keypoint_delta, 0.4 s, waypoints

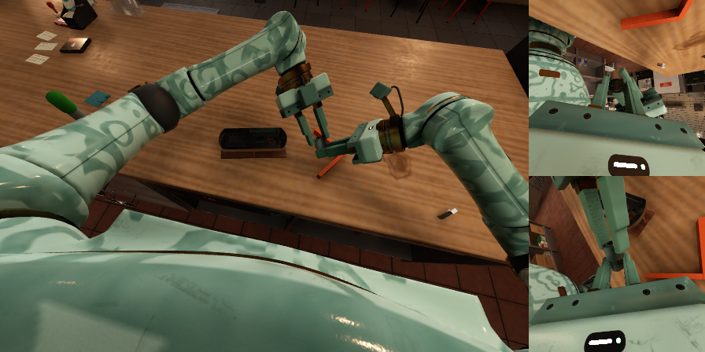R 143 363 233, -71 68 19, 56 38 74, 21. L 126 342 257, 43 62 -65, 90 -22 38, 27. Base. Camera 507, 0 91 41, 100 0 0

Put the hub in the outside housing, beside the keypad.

R500500500491494488509506512 L500499500475507490523495511
